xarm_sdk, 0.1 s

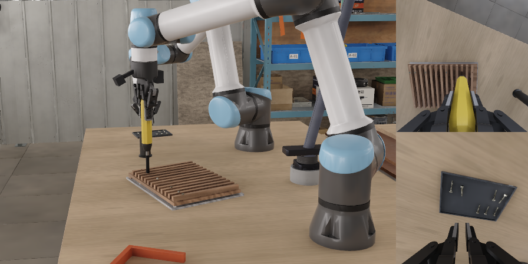R 444 -659 72, -12 29 -95, -92 -40 0, 12. L 487 -51 225, 0 0 -100, 36 -93 1, 29. Camera 569 1569 539, -14 -96 -23, -99 15 0
right.set_servo_cartesian([444.4, -658.8, 71.5, -179.8, 18.1, -66.4])
right.set_gripper_position(123)
left.set_servo_cartesian([486.7, -51.4, 224.8, 179.7, -0.2, 21.3])
left.set_gripper_position(285)

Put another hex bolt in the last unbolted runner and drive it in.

right.set_servo_cartesian([448.8, -669.3, 67.3, -180.0, 21.6, -66.5])
right.set_gripper_position(153)
left.set_servo_cartesian([486.7, -51.4, 244.8, 179.6, -0.1, 21.2])
left.set_gripper_position(193)
